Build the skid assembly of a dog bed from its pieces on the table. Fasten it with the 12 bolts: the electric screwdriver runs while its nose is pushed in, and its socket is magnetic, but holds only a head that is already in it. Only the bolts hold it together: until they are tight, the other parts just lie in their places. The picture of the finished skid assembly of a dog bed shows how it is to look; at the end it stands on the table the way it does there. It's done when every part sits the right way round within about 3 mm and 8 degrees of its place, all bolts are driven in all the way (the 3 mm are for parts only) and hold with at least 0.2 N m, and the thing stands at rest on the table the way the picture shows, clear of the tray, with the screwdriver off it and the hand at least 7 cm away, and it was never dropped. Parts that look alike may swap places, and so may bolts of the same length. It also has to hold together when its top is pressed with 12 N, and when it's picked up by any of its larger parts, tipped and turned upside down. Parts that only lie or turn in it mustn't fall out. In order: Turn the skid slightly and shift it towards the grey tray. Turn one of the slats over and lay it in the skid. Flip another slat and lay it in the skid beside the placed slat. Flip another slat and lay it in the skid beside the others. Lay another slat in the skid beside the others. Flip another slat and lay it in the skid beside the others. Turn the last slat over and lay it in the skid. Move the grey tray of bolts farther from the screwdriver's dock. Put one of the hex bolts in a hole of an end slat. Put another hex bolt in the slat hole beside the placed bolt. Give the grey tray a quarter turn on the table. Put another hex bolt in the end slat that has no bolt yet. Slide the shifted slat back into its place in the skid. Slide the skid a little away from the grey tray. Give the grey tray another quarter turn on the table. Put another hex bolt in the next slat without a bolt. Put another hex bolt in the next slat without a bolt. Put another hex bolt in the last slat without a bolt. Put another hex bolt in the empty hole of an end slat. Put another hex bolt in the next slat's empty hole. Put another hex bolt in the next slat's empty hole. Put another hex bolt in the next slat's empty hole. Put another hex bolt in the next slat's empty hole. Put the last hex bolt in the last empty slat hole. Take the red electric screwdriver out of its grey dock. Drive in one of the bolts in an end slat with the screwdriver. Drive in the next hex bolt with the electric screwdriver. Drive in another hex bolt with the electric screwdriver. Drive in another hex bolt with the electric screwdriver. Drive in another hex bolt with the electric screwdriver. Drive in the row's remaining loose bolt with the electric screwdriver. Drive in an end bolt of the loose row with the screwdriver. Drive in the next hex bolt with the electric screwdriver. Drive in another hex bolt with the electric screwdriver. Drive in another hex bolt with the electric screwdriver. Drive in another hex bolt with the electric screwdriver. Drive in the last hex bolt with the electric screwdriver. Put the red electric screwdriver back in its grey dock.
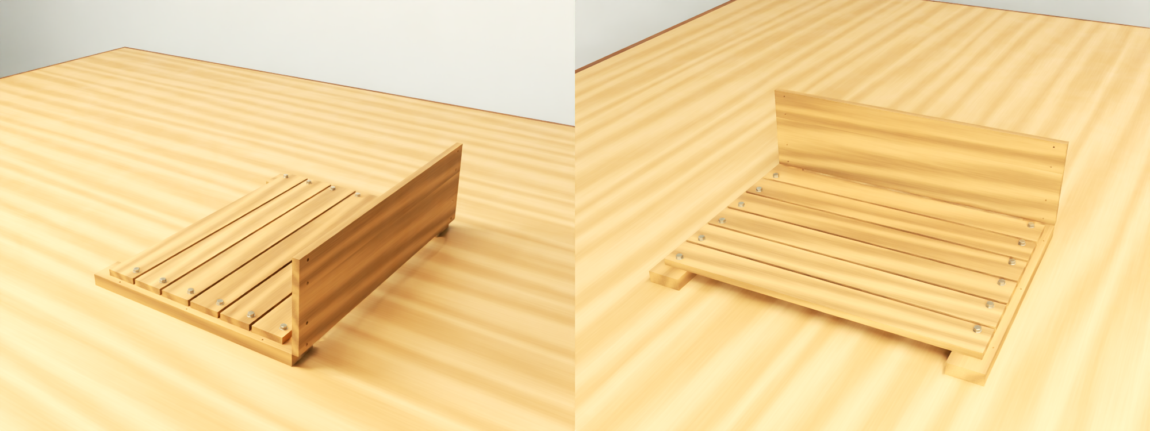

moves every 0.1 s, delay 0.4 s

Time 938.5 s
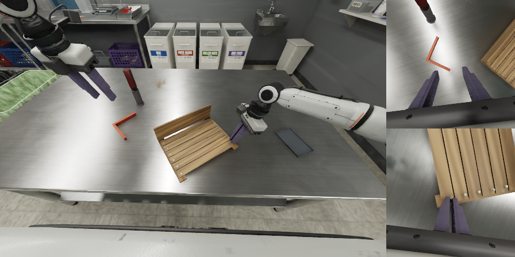C550 R547627336475597495478499598006e610548282 L419571344507598520597498477056e376526273 E502551

R499501500500500500500
hold
hold
hold
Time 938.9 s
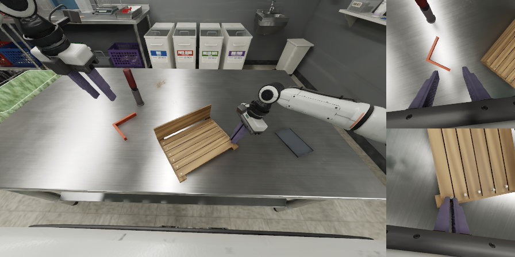C550 R547627336474597495478499598016e610548282 L419571344507598520597498477056e376526273 E502551

hold
R500500500
R500498500
R500493501500501500500
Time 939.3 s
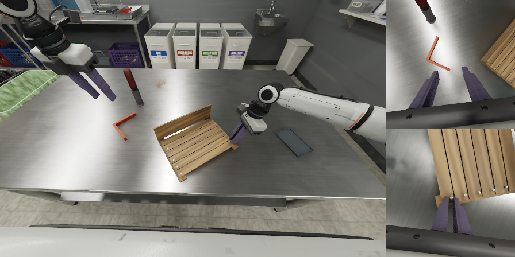C550 R547627335475597495478499598011e610548282 L420571344507598520597498477056e376526273 E502551

R502484501500504500500
R505476501500508500500
R510469502500515500500
R515465502500521499500
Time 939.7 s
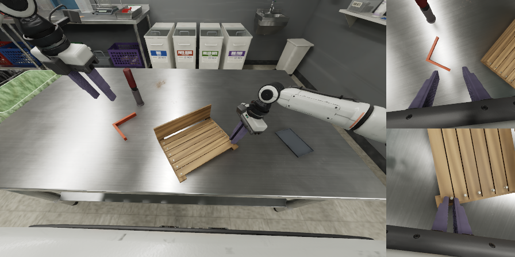C550 R547626335475597495478499598011e610547282 L419571344507598520597498477056e376526273 E502551

R519462503500526499500
R522462504499529499500e515480486
R524462505499530499500
R524463504499529499500
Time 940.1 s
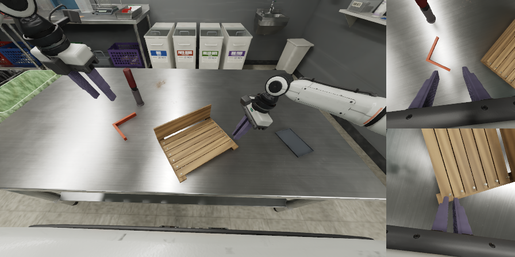C550 R550615336474597500496499600011e615542278 L420571344507598520597498477056e376526273 E502551

R525464504499529499500
R526465504499530499500
R527466503499530499500
R526468503499530500500
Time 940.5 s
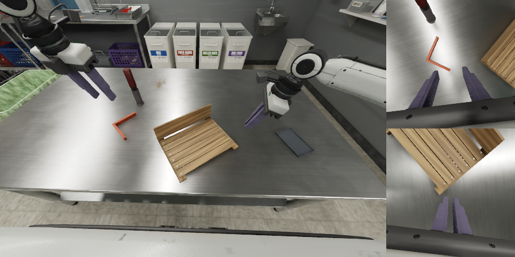C550 R560597337478597510539499592011e621534272 L419571344507598520597498477056e376525273 E502551

R526471503499530500500e503486494
R525474503499529499500
R523481502499526499500
R520489501499522499500
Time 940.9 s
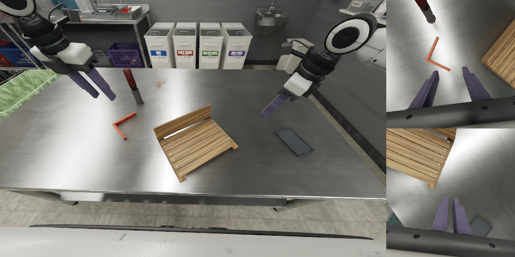C550 R572581338486597518576499565011e624528267 L420571344507598520597498477056e376526273 E502551

R515496501499516500500
R510499501500510500500
R505500500500505500500
hold
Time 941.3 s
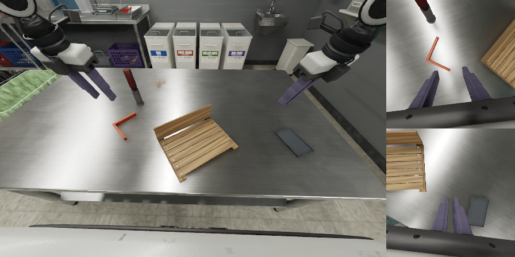C550 R582572339495598521596499528011e625525266 L420571344507598520597498477056e376526273 E502551

hold
hold
hold
hold
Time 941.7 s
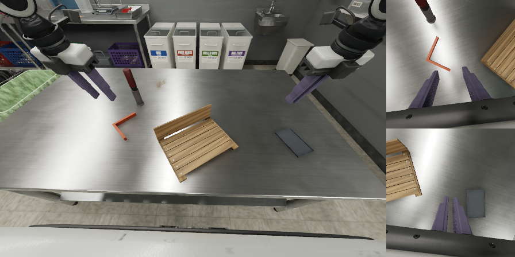C550 R585571339497598521599500514011e625525265 L420571344507598520597498477056e376526273 E502551

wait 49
B500500498
R503500498500501500500 L503500502500501500500 B500500490
R510500493500502500500 L511500506500502500500 B500500477
R519501487500504500500 L520500511500504501500 B500500463
R524501484500505500500 L525499513500505501500 B500500451
R523500483500505500500 L526500513500506500500 B500500441
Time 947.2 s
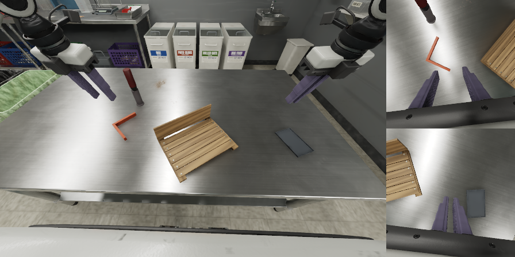C550 R585571339497598521599500514011e626525264 L420571344507598520597498477056e377526274 E502551

R520499484500505500500 L523500511501505500500 B500500434
R516500486500504500500 L519500509501504500500 B500500430
R511500490499503500500 L514500506 B500500429
R506500495 L506500503500501500500 B500500431
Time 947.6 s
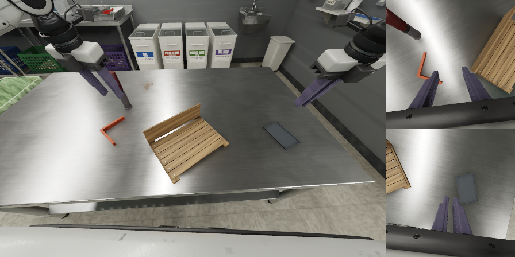C550 R594571333499598521600499508011e631526253 L428571349508598519596498471056e384525284 E502551

R500500500 L499500500 B500500437
R494500505500499500500 L492500496500499500500 B500500446
R488500510500497500500 L486500493501497500500 B500500456
R483500513500496499500 L481500491501496500500 B500500468
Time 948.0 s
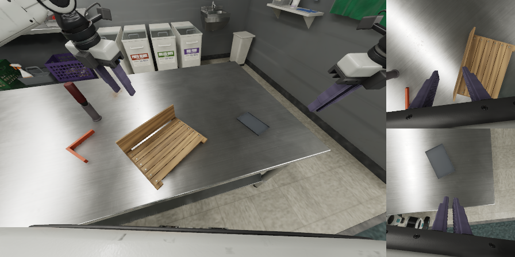C550 R600571328500598521600499503011e633527248 L436571352509598519594498466056e389525288 E502551

R479500516500495499500e491493519 L476500489500495499500 B500500483
R476500518500494500500 L473500487500494499500
R477499517500495500500 L475501487500495500500
R483500512500497500500 L482501490499496500500
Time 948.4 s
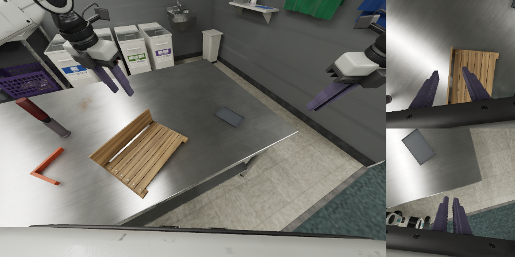C550 R596571331499598521600500506011e630526255 L432571350508598520595499468056e383525282 E502551

R492500506500498500500 L492499495
L498499498
R500500500
hold
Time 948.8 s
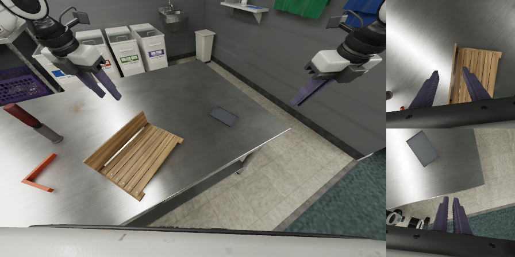C550 R587572338498598520599499513011e626525265 L421572345507598520597498476056e377527274 E502551

R499500500 L500500500
hold
L499500500
L500500500
E510500
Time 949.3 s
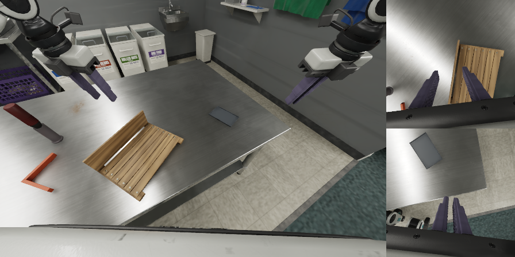C550 R585572339498598520599499514011e625525265 L420572344507598520597498477056e376527273 E502551

E535500
E568500
E599500
E617500
E617500
E599500
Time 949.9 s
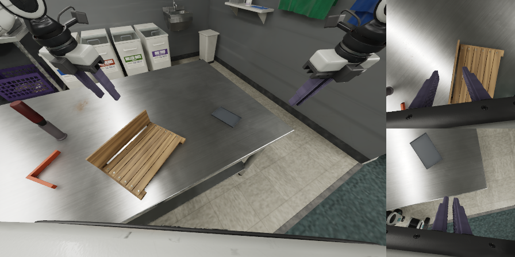C550 R594572332499598521600499506011e627525255 L429572350508598519595498469056e380527283 E506551

E566500
hold
hold
hold
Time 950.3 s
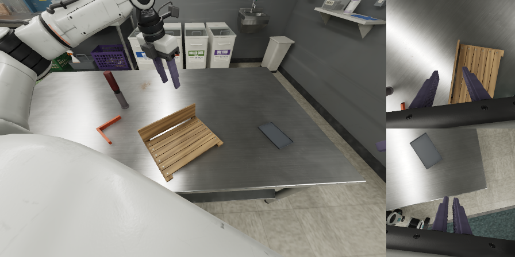C550 R630572276509598518591499459011e624525192 L493572369516598513569498428056e418527333 E534551

hold
hold
hold
hold
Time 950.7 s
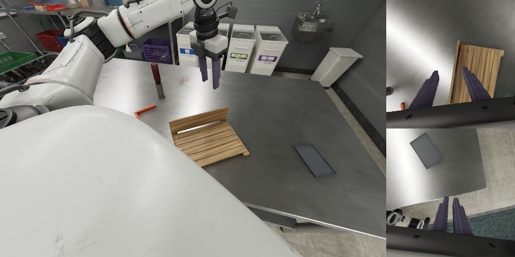C550 R636572253512598517583499444011e615525172 L516572368518598510556498417056e437527345 E544551

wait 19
L499499501500500500514
L496497503500498500500
L491493506500495499500
L483490512501491499500
L475488518502487499500
L468489523502485499500
L462491527502484498500
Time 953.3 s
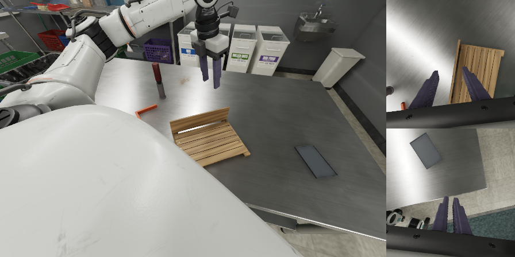C550 R636572253512598517583499444011e615525172 L515571369518598510558498418070e435527345 E544551

L460494529502484498500
L460496529502484499500
L460499529502484500500
L460500529502484500500
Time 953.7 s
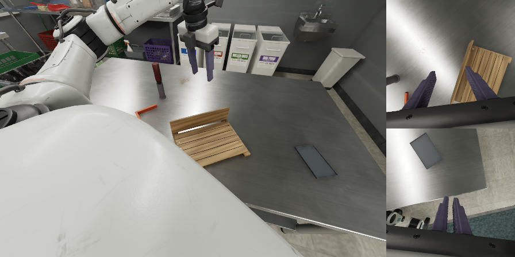C550 R636572253512598517583499444011e615525172 L503566378518597517573498432070e427527343 E544551

L461500529502485499500
L460500529502485499500
L460501529503485500500e488499493
L460502530503485500500
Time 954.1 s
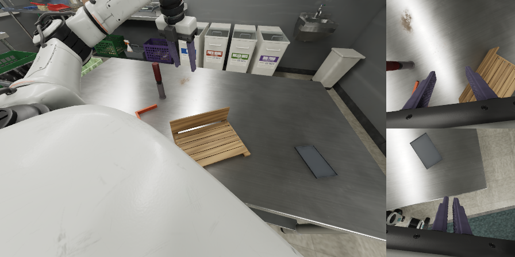C550 R636572253512598517583499444011e615525172 L486565390515596523588498452070e418528339 E544551

L460504530503484500500
L461507529503485500500
L466509526502487500500
L472510523502490500500
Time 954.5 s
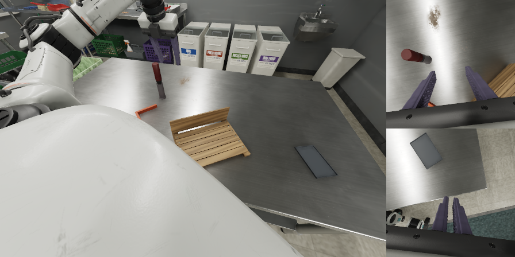C550 R636572253512598517583499444011e615525172 L468566403510595529596498473070e413529336 E544551

L481509517502493501500
L489508511501496501500
L495505505
hold
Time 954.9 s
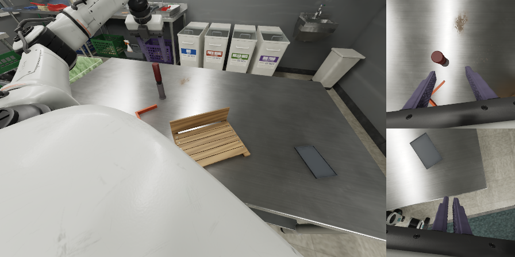C550 R636572253512598517583499444011e615525172 L452569415504594533600498494070e412530336 E544551

L500499500
hold
hold
hold
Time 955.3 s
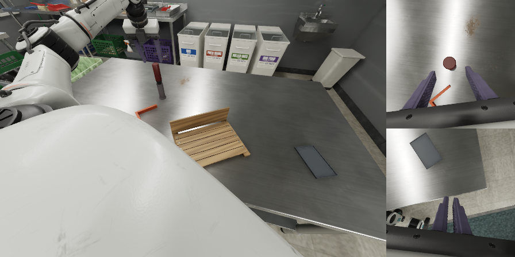C550 R636572253512598517583499444011e615525172 L448572419501594534600499499070e413530336 E544551

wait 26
L500501500
L500505502
L500510504
L500517506
L499523508
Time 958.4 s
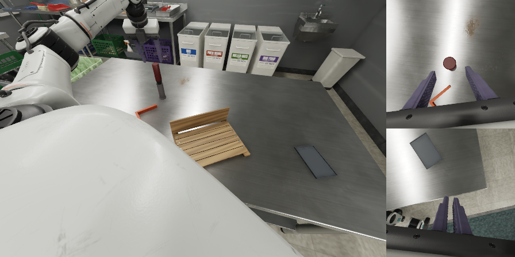C550 R636572253512598517583499444011e615525172 L448572419501594534600499499070e413530336 E544551

L499526510
L499528510
L500527509
L500525509
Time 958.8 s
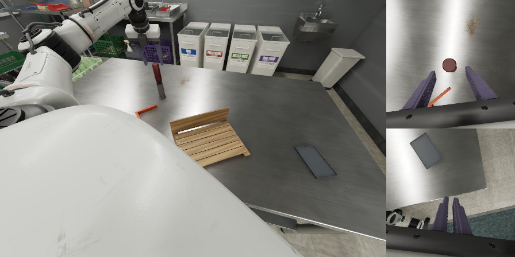C550 R636572253512598517583499444011e615525172 L448579422501594534600499499070e413531337 E544551

L500522509
L500519507e504501502
L501514505
L500508503
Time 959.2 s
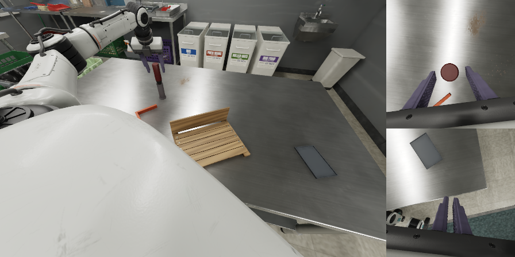C550 R636572253512598517583499444011e615525172 L448591426501594534600499499070e416534338 E544551

L499504501
L500501501
hold
L500500500500500500460
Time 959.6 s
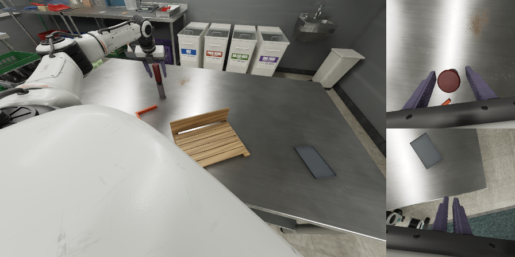C550 R636573253512598517583499444011e615526172 L448598428501594534600499499070e418535339 E544551

L500500500500500500460
L500500500500500500460
L500500500500500500460
L500500500500500500480
hold
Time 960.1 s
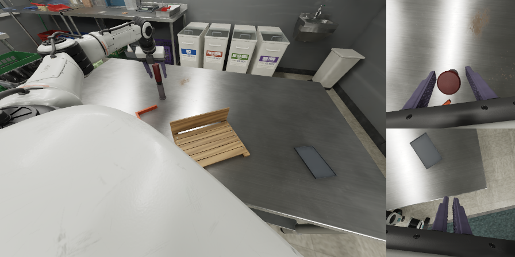C550 R636573253512598517583499444011e615526172 L448599429501594534600499499070e418535339 E544551

hold
hold
hold
hold
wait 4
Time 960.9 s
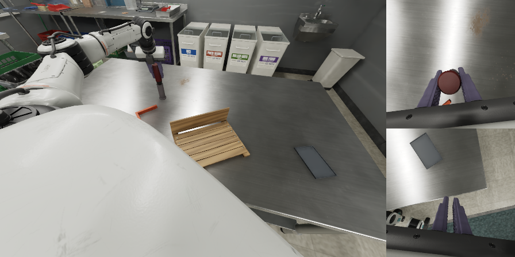C550 R636573253512598517583499444011e615526172 L448598429501594534600499499037e418535339 E544551

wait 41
L500498500
L500496500
L500489500
L500481500
L500473499
L500467499
L500464500
L500463500
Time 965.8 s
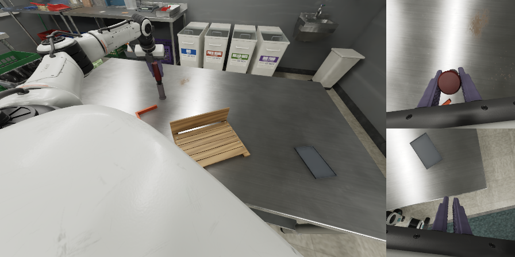C550 R636573253512598517583499444011e615526171 L448594429501594534600499499037e418534339 E544551

L503464498
L506466495
L514472489500502500500
L523480481500505500500
